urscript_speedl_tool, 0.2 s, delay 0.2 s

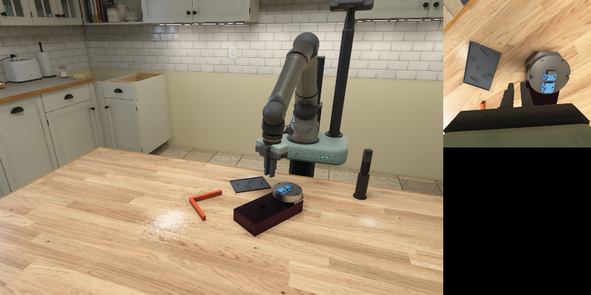R 167 497 951, -2 100 -2, 65 0 -76, 13. Base. Camera 608, -1 38 92, 100 2 0

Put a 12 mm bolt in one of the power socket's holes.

speedl(in_tool([0.066, -0.179, 0.093, 0.01, -0.06, -0.23]), a=5)
rq_move(224)
set_base([0.000, 0.000, 0.00])
